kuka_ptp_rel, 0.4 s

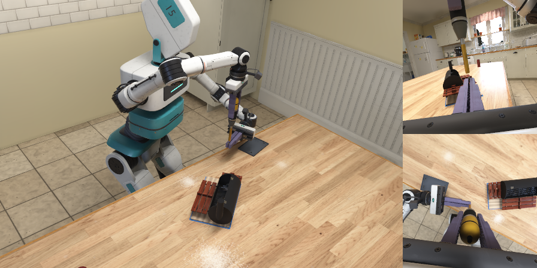R joints 130 8 -107 79 -49 89 64, 435 1 289, 0 0 -100, 0 -100 0, 36. L joints 26 38 -41 94 -45 56 -89, 431 8 116, 0 -100 1, -100 0 0, 3. Torso joints 280. Base. Camera 935 -1310 1094, -37 75 -55, 88 48 6

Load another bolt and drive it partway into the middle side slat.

R: PTP_REL {A1 0.36, A2 0.01, A3 0.28, A4 -0.38, A5 0.25, A6 0.61, A7 -0.11}
R: GRIP(26.0)
L: GRIP(5.4)
